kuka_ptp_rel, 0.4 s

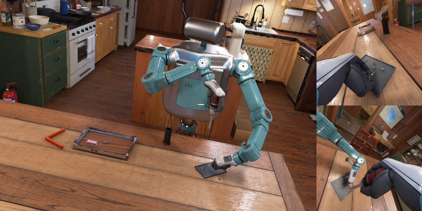R joints 82 2 -57 102 58 -94 30, 428 97 349, 2 -2 -100, 58 81 -1, 26, tips 16 25 124, 24 66 125, 6 65 124. L joints 47 31 -48 62 91 -77 -60, 454 191 12, -34 -7 -94, -22 98 1, 0, tips 18 -39 106, 19 -52 108, 7 -45 63. Torso joints 318. Base. Camera 1663 -41 911, -89 -10 -44, -17 98 12

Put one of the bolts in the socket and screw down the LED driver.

R: PTP_REL {A1 -2.05, A2 1.20, A3 0.10, A4 3.51, A5 -2.53, A6 1.55, A7 2.91}
R: GRIP(11.0)
L: PTP_REL {A1 0.44, A2 0.49, A3 0.47, A4 1.49, A5 0.97, A6 -1.65, A7 2.54}
